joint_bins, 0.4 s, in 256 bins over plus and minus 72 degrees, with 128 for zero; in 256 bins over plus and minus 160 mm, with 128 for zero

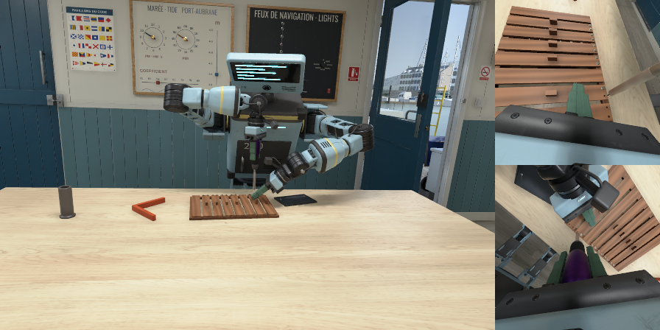R joints 144 29 -93 120 109 -87 30, 397 -80 937, 0 0 -100, 87 -50 0, 34. L joints 121 23 -107 100 116 -30 137, 454 -81 789, -13 -74 -66, -98 18 -1, 0. Torso joints 312. Base. Camera 1620 -242 1194, -97 11 -23, 10 99 4

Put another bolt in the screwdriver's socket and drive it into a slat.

126 128 126 129 125 130 129 0 128 128 128 128 128 128 128 1 128 128 128 128
